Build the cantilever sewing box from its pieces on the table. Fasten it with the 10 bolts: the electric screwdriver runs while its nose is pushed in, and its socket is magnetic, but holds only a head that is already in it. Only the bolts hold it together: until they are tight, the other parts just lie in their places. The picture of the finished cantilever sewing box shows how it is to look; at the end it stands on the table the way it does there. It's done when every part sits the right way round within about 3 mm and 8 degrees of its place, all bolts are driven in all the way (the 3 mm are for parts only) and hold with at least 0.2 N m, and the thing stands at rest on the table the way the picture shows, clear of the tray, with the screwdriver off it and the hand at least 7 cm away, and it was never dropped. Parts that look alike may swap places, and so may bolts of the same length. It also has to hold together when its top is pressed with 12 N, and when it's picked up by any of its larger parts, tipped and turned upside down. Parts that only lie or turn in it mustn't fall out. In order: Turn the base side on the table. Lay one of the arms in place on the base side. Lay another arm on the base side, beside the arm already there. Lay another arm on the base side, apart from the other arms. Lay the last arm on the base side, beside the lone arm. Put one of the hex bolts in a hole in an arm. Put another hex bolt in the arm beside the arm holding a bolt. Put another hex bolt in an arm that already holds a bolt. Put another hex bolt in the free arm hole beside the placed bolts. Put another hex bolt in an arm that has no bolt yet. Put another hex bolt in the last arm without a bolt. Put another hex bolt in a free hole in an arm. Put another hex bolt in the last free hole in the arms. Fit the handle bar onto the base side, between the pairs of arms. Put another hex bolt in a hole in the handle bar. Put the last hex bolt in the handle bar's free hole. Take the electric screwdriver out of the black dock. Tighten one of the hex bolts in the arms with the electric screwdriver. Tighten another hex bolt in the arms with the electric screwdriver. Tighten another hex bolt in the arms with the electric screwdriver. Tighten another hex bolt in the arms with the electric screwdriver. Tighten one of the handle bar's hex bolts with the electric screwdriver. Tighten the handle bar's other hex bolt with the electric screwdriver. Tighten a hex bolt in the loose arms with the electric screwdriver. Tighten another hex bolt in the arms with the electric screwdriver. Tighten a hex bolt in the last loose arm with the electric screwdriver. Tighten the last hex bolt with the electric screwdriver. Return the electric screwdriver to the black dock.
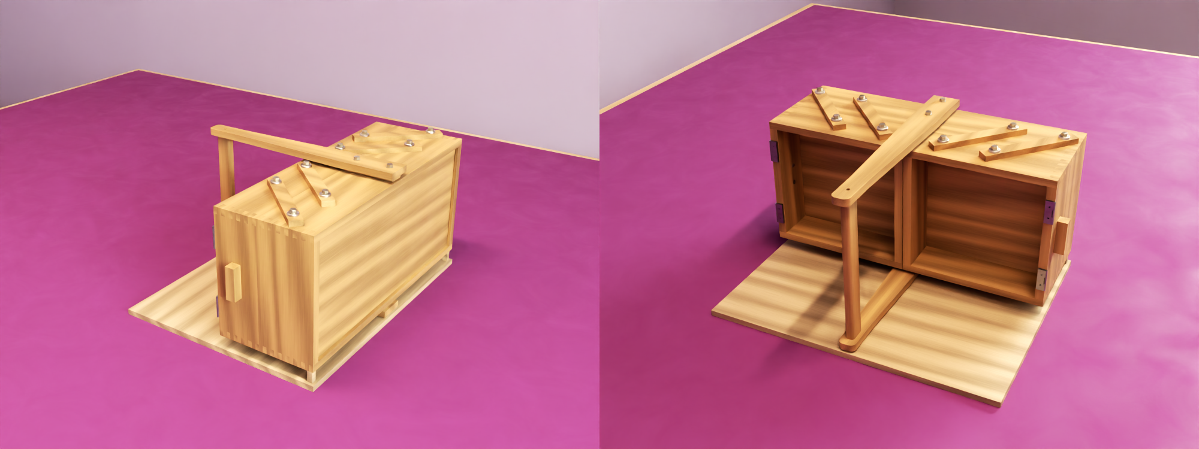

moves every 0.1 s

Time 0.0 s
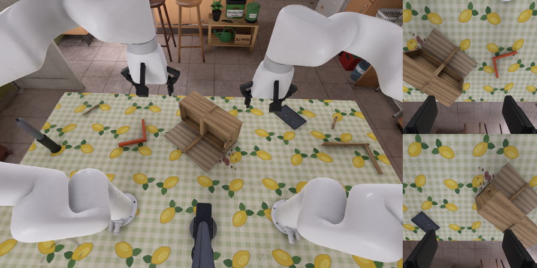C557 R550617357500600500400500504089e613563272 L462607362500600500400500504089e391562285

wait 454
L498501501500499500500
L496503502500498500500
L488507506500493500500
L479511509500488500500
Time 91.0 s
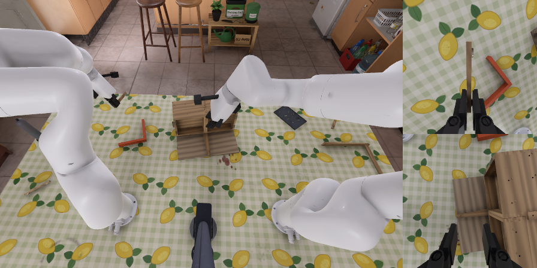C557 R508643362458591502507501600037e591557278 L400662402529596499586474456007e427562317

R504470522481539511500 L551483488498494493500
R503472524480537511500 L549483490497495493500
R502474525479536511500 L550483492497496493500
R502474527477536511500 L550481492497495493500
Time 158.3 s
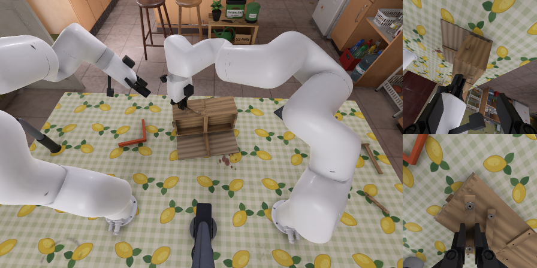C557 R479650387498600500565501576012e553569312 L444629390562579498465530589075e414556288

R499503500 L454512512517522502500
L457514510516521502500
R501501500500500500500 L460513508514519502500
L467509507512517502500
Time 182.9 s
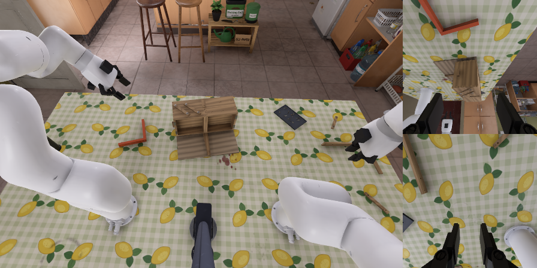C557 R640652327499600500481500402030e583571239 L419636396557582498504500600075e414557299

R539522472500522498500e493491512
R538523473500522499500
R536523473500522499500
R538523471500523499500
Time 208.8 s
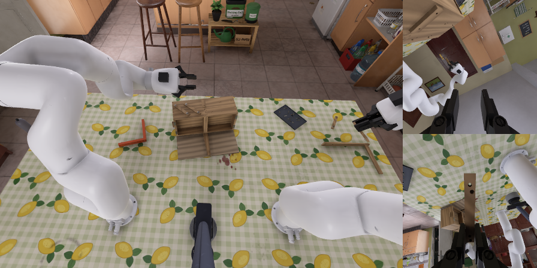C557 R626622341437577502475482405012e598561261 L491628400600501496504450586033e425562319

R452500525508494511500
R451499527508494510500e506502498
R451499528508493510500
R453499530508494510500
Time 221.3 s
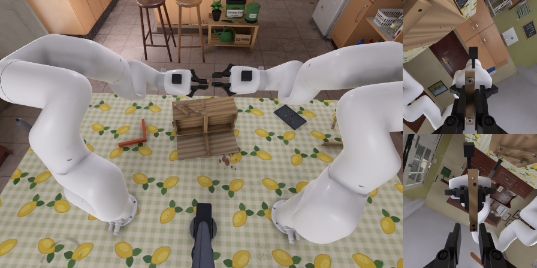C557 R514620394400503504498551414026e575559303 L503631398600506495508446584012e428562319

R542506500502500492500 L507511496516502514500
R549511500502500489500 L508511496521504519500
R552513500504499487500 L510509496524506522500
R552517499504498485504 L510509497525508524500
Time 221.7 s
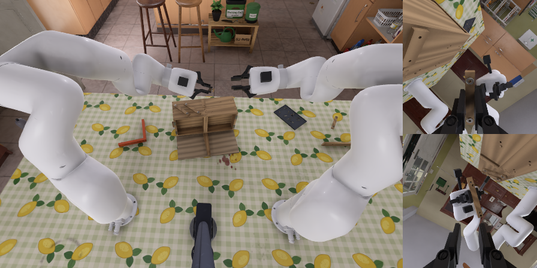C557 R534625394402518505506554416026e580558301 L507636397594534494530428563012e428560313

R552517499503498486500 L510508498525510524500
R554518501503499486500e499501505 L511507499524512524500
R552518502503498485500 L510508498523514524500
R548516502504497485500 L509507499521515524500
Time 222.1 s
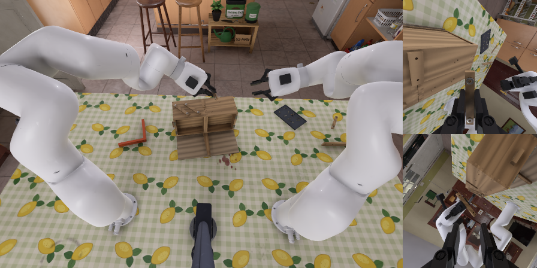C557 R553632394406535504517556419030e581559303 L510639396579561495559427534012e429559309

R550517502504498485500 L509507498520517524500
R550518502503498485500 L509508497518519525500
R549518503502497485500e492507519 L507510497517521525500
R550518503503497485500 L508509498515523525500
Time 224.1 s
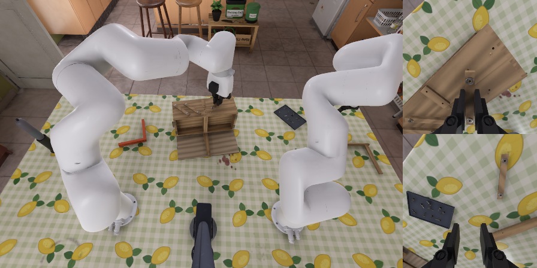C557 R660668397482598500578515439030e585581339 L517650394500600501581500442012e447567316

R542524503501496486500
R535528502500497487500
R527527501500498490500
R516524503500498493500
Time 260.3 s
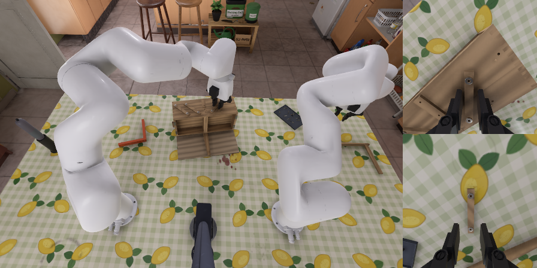C557 R675683399500600500582500443030e587591346 L518656395499600502582502442022e448568317

R501506501
R501512501500500500506
R501516502
R501520501e502511507
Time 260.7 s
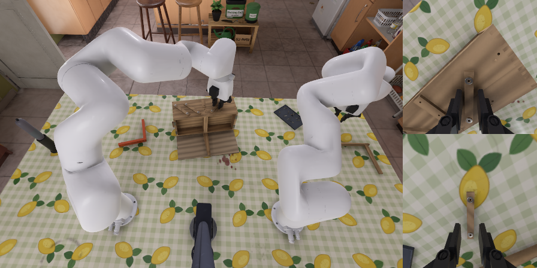C557 R676687399500600500582500443026e589593347 L518656395499600502582502442022e448568317

R500519501
R500515500
R501509500
R501505500
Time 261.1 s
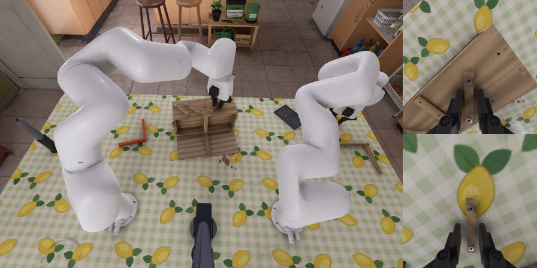C557 R676693399500600500582500443026e589596349 L518656395499600502582502442022e448568317

hold
hold
R500500500500500500474
hold
hold
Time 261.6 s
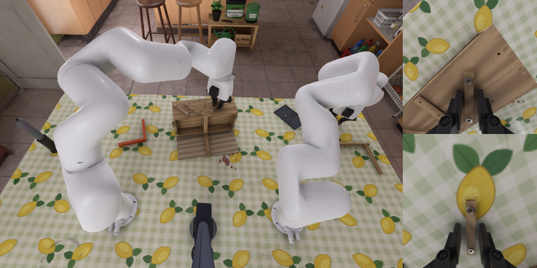C557 R676694399500600500582500443026e589596349 L518656395499600502582502442022e448568317

hold
hold
hold
hold
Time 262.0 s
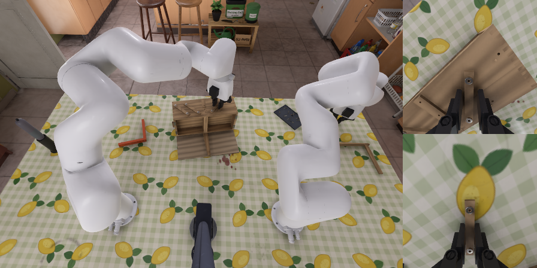C557 R676694399500600500582500443012e589596349 L518656395499600502582502442022e448568317

hold
hold
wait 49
R501499500 L499498500
R501496500 L498496500
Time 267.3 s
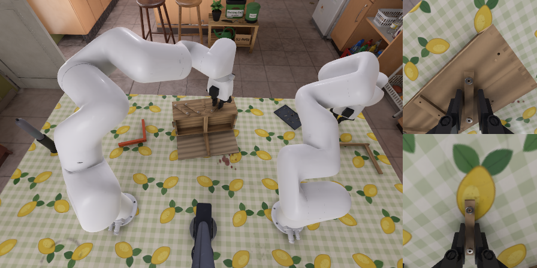C557 R676694399500600500582500443012e589596349 L518656395499600502582502442022e448568317

R500487501 L494489501500497499500
R498476503500499501500 L488482501500493498500
R495464505500497503500 L476476503500485495500
R493457505500497504500e500485491 L464477501499478493500
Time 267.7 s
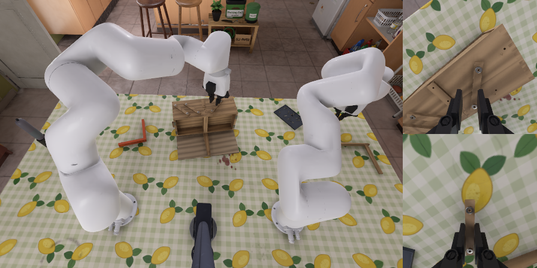C557 R675685400498600500583501445012e589592347 L513649395502600502587499451022e443565314

R491452507500496504500 L453483501497472492500
R489451508500496505500 L451489500496469491540
R489450509500496506500 L448495499495468490540
R489449509500495506500 L446495499494467490540
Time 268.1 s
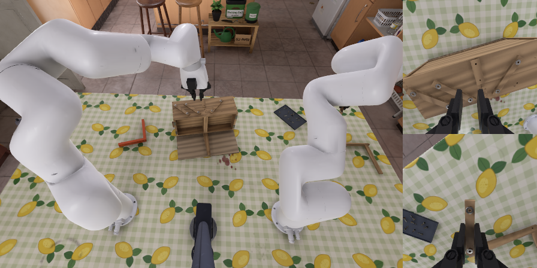C557 R671665403492600501586507449012e590586342 L492644395514599501599486492022e430559306

R487451509501495506500e508491492 L447495500493468490540
R484452510501495506500 L449496500492469491540
R480454511501496506500 L447494502491468491536
R476457511500496505500 L450492502489468490500
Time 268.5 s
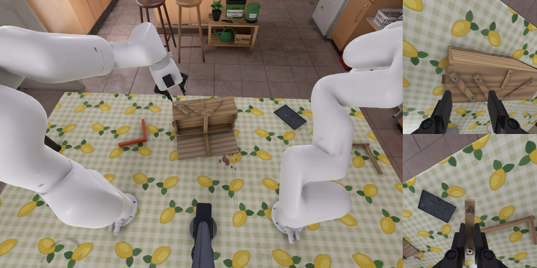C557 R665645407485599501588514456012e593582339 L470641396528596501588474540057e419557298

R468467509500495506500 L451495501488470491500
R459475507501495506500 L449496499487470491500
R453483504501495506500e480486488 L446494499487470491500e486500492
R448489502501496505500 L446492500486470491500
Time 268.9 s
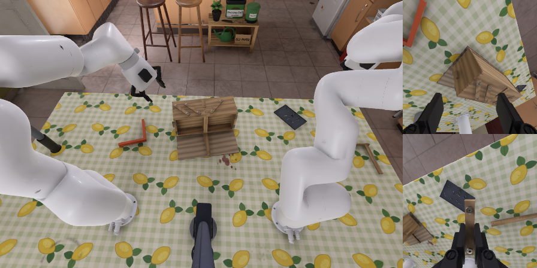C557 R649633410477597501590521462012e589577334 L448639396541591499557475578075e413556293

R448497500501496505500 L451493500484472491500
R448499499501496505500 L451496499483472491500
R448500498501495505500e481486480 L453497500484475492500
R447500499502495506500 L460497501486480494500
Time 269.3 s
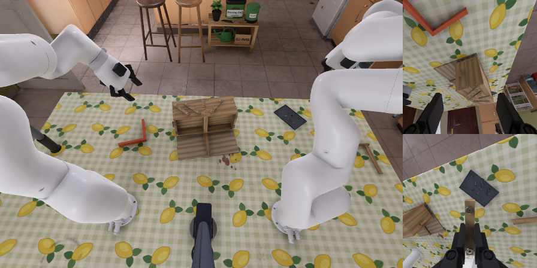C557 R627632410470595501590529468012e580570326 L428637395553585498519490598075e412557295

R450498499502496505500 L472497501490486496500
R451498498501496505500 L483498500494492497500
R448498499501495505500e491490480 L492499500
R449501497501496505500 L498500500499499500500
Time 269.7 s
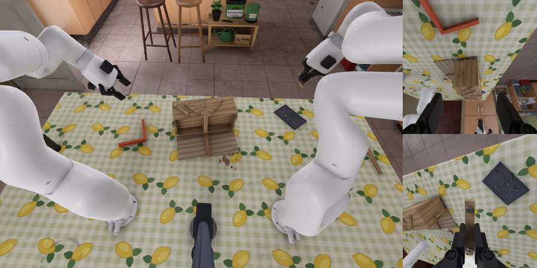C557 R608632410464593501590535474012e576565317 L420636395557582498505500600075e413557298

R448499496502496505500
R448498495503496505500 L501500500500500500500
R449498494503496505500
R449499493502496505500
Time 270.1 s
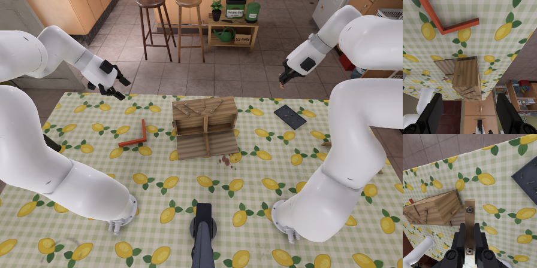C557 R584631408456590502588543481012e577560307 L419636395557582498504500600075e413557298

R449500490502496505500
R448501486503496505500
R452500482503496505500
R454497479503496505500
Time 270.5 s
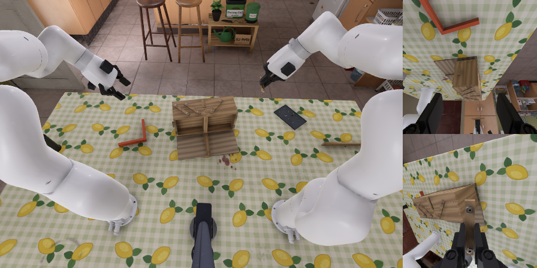C557 R563632402450587502586550488012e585557296 L420636395557582498504500600075e413557298

R455497478503496505500e532499478
R454499479503496505500
R457501481502497505500
R465499485502497504500
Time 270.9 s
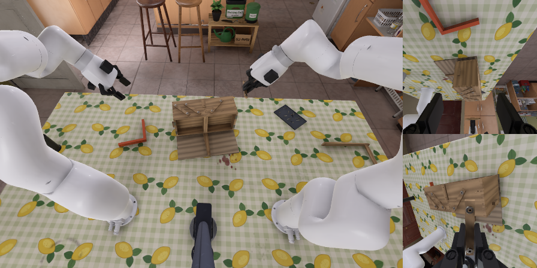C557 R546631394445583502583555494012e595557289 L419636395557582498504500600075e413557298

R477499490502498503500
R486500494501499502500
R495500498
hold
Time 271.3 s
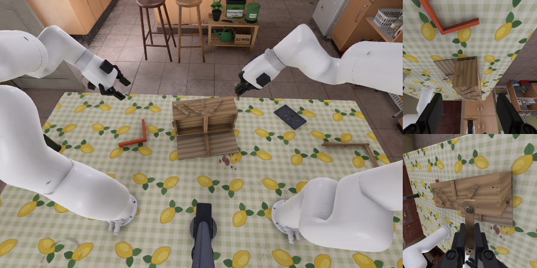C557 R537631391441581503581559497012e597557288 L420636395557582498504500600075e413557298

R499500499
hold
hold
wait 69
R500501500501499500500
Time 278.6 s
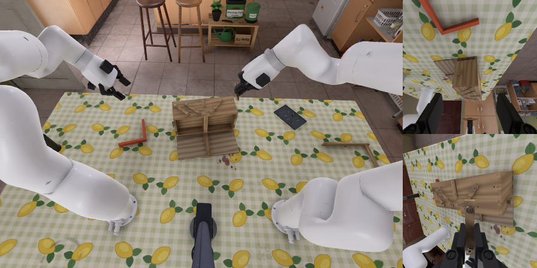C557 R537631390441581503581559497012e597557288 L419636395557582498504500600075e413557298

R499501500502497499500
R498502500505492498500
R497504502510485495500
R497507502515476492500
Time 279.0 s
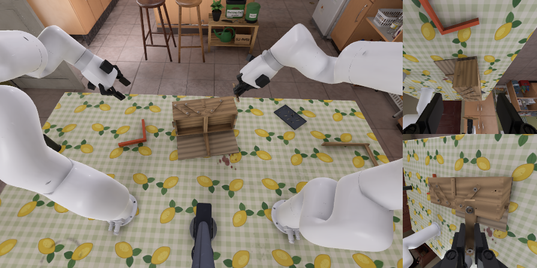C557 R536632391445584502583554516012e596557288 L420636395557582498504500600075e413557298

R496508503519469490500
R495508503520465490500e493500507
R494510504520463489500
R495510505519462489500
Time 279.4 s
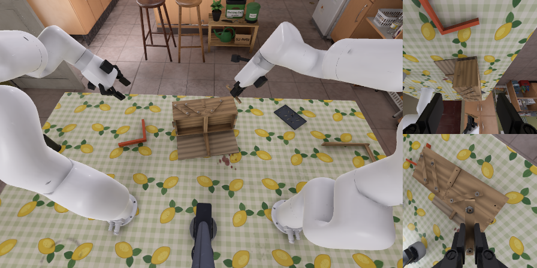C557 R534636392457590502567530568012e592557291 L420636395557582498504500600075e413557298

R496510504517461489500
R496510503515460489500
R497509504514460489500
R496509503512459489500
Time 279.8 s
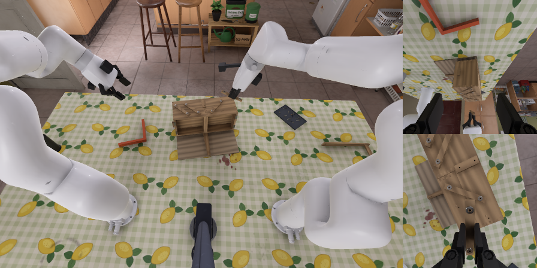C557 R533639394469595501527507596012e584557294 L420636395557582498504500600075e413557298

R496509503511459489500
R496509503509458489500
R495510503508458489500
R495511503506458489500
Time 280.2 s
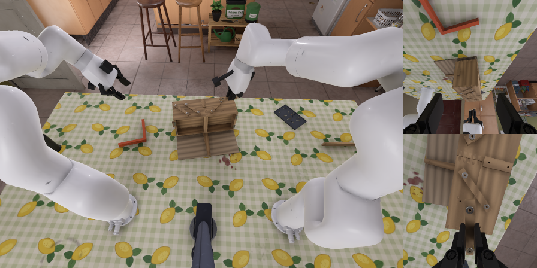C557 R530644395486599501461494592012e576558297 L420636395557582498504500600075e413557298

R497511503505459490500
R498511502503463491500
R498511502502471492500e483504503
R498510501500480495500
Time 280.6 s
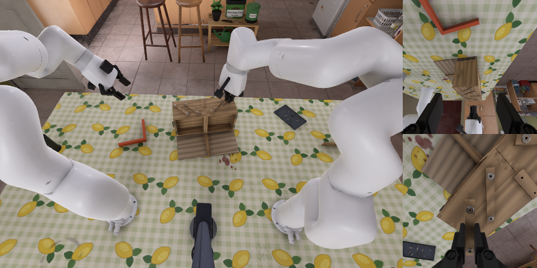C557 R530648396497600501424498565012e568559299 L420636395557582498504500600075e413557298

R499507501500489497500
hold
R499501500
hold
hold
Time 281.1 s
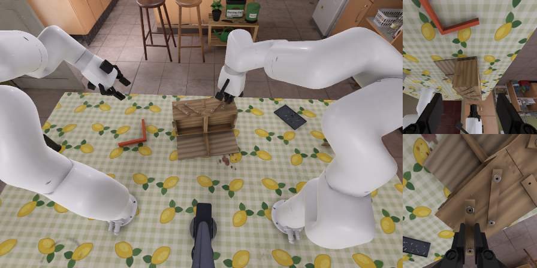C557 R529650396500600500418500558012e566560299 L420636395557582498504500600075e413557298

hold
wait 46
R500501500
R500503500
R499507499
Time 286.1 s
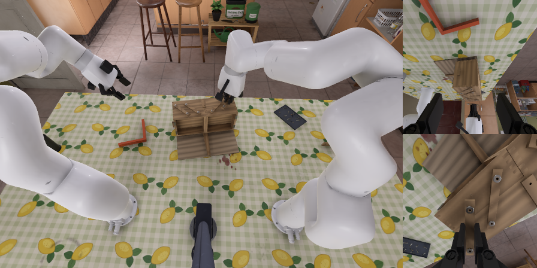C557 R529650396500600500418500558012e566560299 L419636395557582498504500600075e413557298

R499509498500500501500
R499509499
R501507500
R500505500
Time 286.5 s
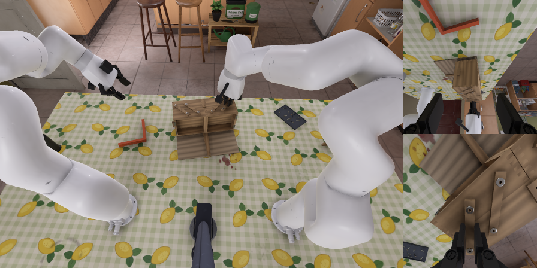C557 R529654396499600500418499558012e565560300 L420636395557582498504500600075e413557298

hold
R500502500
R500502500
R501503500
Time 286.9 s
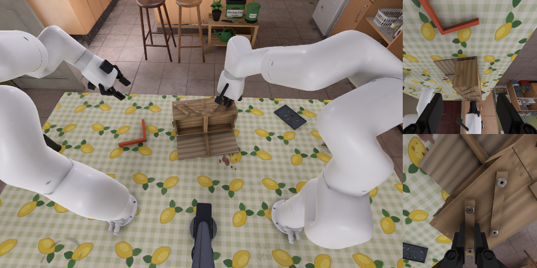C557 R529655396499600500418499558012e565561300 L420636395557582498504500600075e413557298

R501502500
R500502500
R499502500
R500503500
